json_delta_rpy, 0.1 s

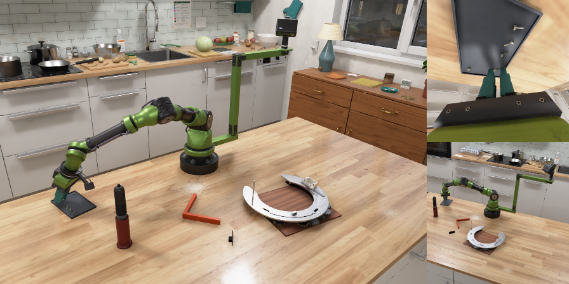R -46 -572 29, -35 -27 -90, 63 -77 -1, 14. Camera 1101 -796 747, -71 56 -42, 61 79 3

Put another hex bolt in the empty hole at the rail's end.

{"arm": {"position": {"x": 7.2, "y": 6.2, "z": 9.1}, "rotation": {"roll": 0.9, "pitch": -1.2, "yaw": -3.3}, "grip": 0.00}}
